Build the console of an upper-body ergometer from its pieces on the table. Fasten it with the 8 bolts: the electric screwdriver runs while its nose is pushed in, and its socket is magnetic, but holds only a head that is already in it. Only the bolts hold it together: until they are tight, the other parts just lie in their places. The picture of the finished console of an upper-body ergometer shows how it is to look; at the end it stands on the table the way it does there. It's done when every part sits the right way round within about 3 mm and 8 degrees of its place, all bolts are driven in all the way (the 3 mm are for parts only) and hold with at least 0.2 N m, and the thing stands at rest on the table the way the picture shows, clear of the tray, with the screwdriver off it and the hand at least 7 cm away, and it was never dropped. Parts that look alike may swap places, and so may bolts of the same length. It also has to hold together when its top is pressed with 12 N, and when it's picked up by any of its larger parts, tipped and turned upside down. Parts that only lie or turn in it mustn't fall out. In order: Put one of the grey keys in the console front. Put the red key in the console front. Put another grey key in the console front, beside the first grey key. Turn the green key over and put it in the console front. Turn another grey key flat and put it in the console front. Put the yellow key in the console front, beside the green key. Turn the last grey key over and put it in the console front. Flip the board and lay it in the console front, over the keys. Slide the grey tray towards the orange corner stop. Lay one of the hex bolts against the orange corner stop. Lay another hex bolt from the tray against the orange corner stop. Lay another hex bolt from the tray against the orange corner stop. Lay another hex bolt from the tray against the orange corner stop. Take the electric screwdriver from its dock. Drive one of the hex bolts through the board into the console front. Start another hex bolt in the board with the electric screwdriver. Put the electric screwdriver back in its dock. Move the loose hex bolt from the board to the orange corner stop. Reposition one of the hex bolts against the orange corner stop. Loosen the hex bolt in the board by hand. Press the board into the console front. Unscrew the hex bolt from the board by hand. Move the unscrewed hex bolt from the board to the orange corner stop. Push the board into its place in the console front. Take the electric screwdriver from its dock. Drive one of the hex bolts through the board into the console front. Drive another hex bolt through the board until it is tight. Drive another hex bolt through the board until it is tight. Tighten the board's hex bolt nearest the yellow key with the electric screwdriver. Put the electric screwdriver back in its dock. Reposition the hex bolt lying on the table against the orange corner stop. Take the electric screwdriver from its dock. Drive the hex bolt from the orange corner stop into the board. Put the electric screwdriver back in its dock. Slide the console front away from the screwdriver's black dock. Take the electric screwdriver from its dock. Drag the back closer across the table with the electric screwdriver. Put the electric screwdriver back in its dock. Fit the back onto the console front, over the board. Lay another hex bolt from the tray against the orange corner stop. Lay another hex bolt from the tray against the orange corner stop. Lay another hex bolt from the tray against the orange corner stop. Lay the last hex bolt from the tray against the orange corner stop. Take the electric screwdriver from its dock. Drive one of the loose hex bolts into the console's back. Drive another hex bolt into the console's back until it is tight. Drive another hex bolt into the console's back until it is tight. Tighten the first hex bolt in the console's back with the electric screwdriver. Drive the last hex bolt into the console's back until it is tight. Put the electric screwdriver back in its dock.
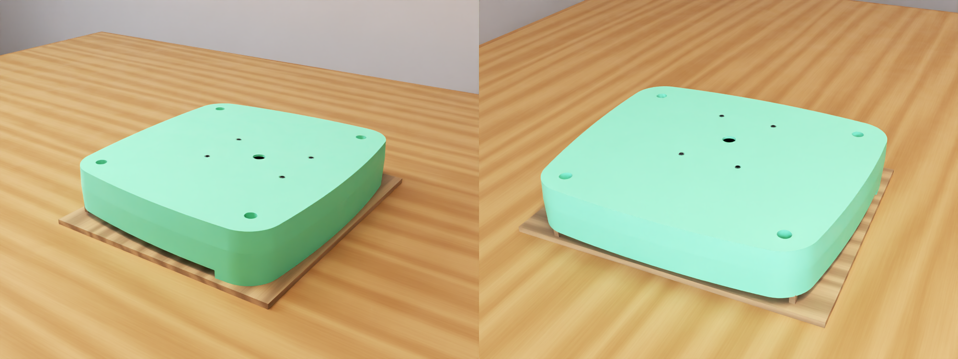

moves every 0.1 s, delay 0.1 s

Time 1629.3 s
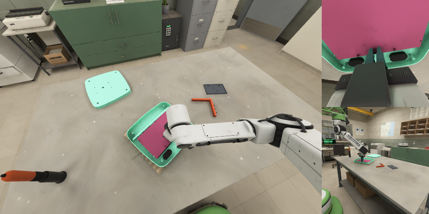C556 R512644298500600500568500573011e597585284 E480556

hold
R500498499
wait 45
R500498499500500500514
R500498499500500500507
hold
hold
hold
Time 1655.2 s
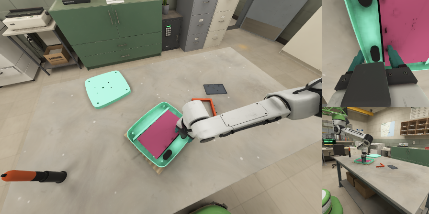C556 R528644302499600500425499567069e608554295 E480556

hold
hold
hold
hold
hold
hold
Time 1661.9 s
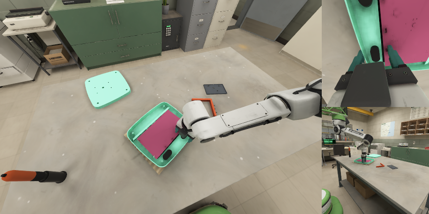C556 R528644302499600500425499566069e608554295 E480556

hold
hold
hold
hold
hold
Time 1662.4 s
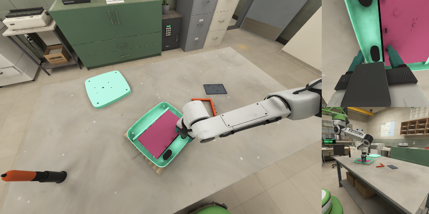C556 R528644302499600500425499566069e608554295 E480556

hold
hold
hold
hold
hold
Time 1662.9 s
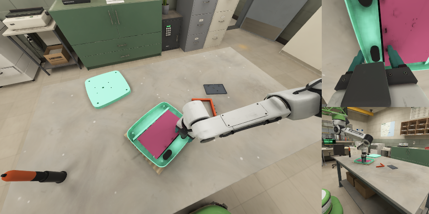C556 R528644302499600500425499566069e608554295 E480556

hold
hold
hold
hold
hold
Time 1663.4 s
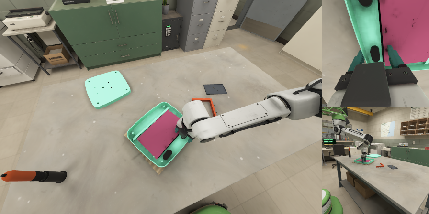C556 R528644302499600500425499566069e608554295 E480556

hold
hold
hold
hold
hold
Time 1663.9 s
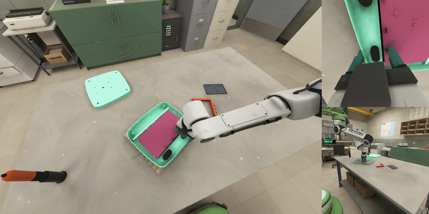C556 R528644302499600500425499566069e608554295 E480556

hold
hold
hold
hold
hold
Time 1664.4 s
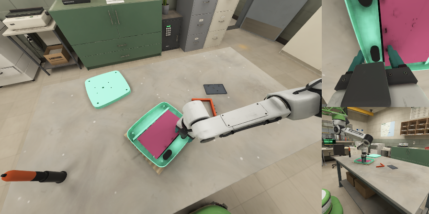C556 R528644302499600500425499566069e608554295 E480556

hold
hold
hold
hold
hold
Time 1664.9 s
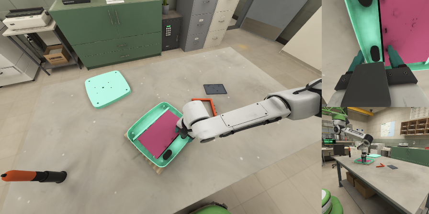C556 R528644302499600500425499566069e608554295 E480556

hold
hold
hold
hold
hold
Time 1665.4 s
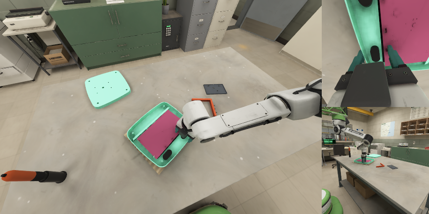C556 R528644302499600500425499566069e608554295 E480556

hold
hold
hold
hold
hold
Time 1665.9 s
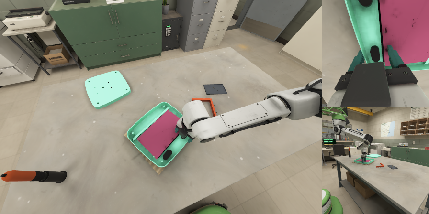C556 R528644302499600500425499566069e608554295 E480556

hold
hold
hold
hold
hold
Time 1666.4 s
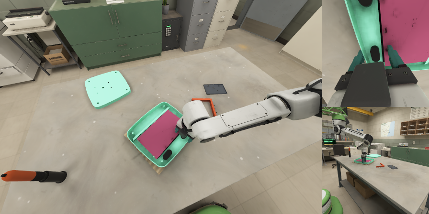C556 R528644302499600500425499566069e608554295 E480556

hold
hold
R500500500500500499490
hold
hold
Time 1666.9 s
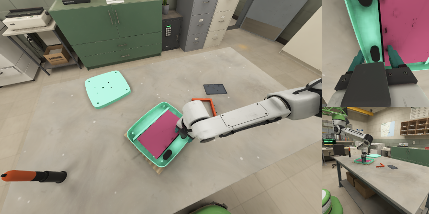C556 R528644302499600501425499566069e608554295 E480556

hold
hold
hold
hold
hold
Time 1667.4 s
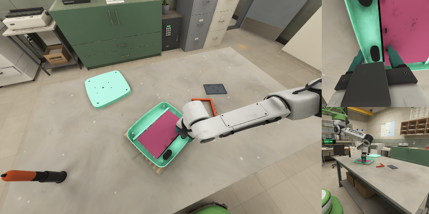C556 R528644302499600501425499566069e608554295 E480556

hold
hold
hold
hold
hold
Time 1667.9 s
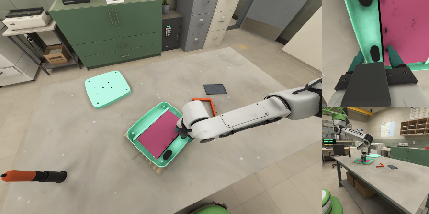C556 R528644302499600501425499566069e608554295 E480556

hold
hold
hold
hold
hold
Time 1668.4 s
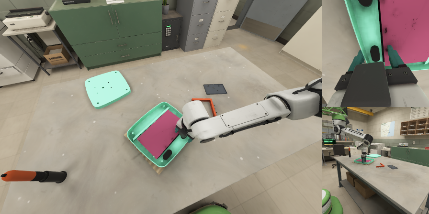C556 R528644302499600501425499566069e608554295 E480556

hold
hold
hold
hold
hold
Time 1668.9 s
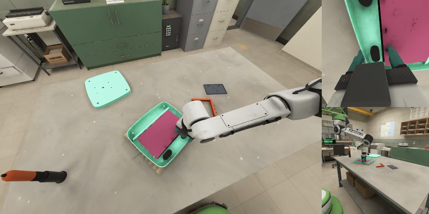C556 R528644302499600501425499566069e608554295 E480556

hold
hold
hold
hold
hold
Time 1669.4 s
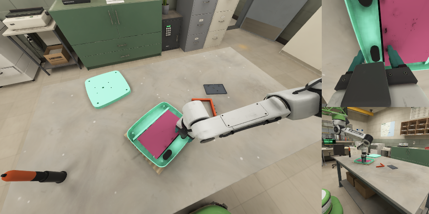C556 R528644302499600501425499566069e608554295 E480556

hold
hold
hold
hold
hold
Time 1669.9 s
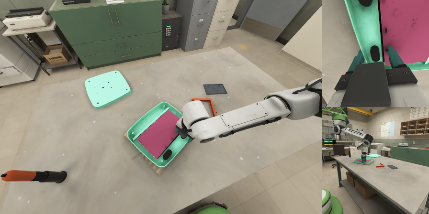C556 R528644302499600501425499566069e608554295 E480556

hold
hold
hold
hold
hold
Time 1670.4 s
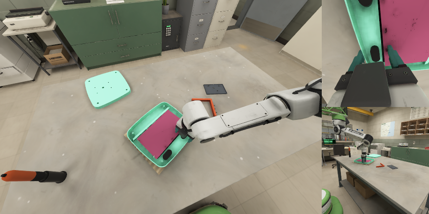C556 R528644302499600501425499566069e608554295 E480556

hold
hold
hold
hold
hold
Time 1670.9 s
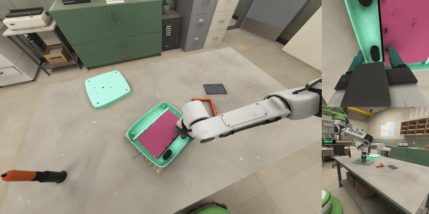C556 R528644302499600501425499566069e608554295 E480556

hold
hold
hold
hold
hold
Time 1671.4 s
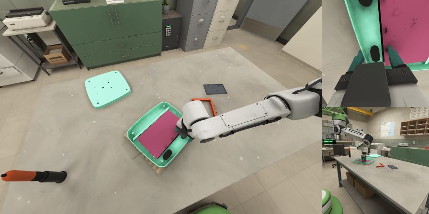C556 R528644302499600501425499566069e608554295 E480556

hold
hold
hold
hold
hold
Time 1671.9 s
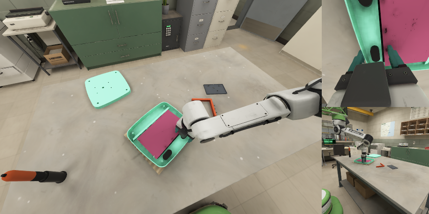C556 R528644302499600501425499566069e608554295 E480556

hold
hold
hold
hold
hold
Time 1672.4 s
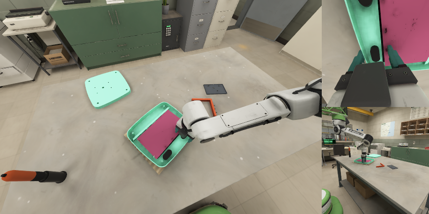C556 R528644302499600501425499566069e608554295 E480556

hold
hold
hold
hold
hold
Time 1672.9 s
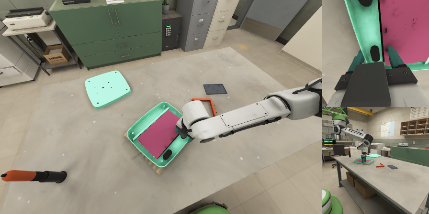C556 R528644302499600501425499566069e608554295 E480556

hold
hold
hold
hold
hold
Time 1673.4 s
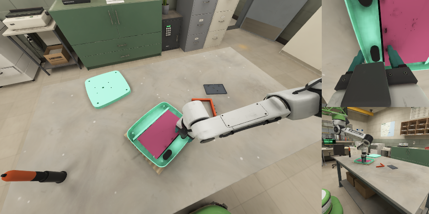C556 R528644302499600501425499566069e608554295 E480556

hold
hold
hold
hold
hold
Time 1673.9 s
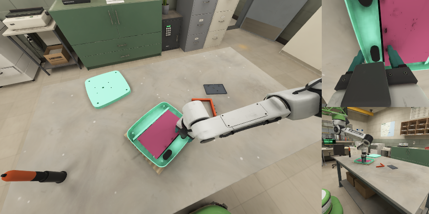C556 R528644302499600501425499566069e608554295 E480556

hold
hold
hold
hold
hold
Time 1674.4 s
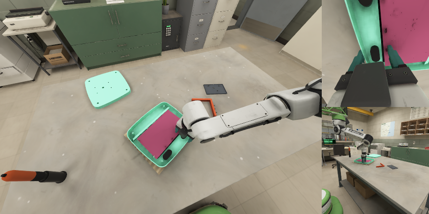C556 R528644302499600501425499566069e608554295 E480556

hold
hold
hold
hold
hold
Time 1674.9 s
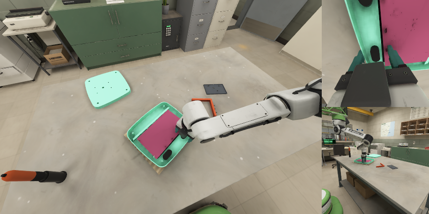C556 R528644302499600501425499566069e608554295 E480556

hold
hold
hold
hold
hold
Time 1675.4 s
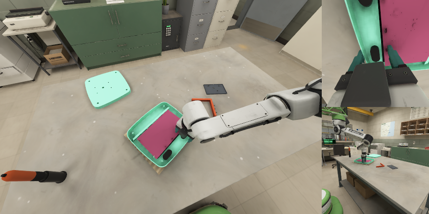C556 R528644302499600501425499566069e608554295 E480556

hold
hold
hold
hold
hold
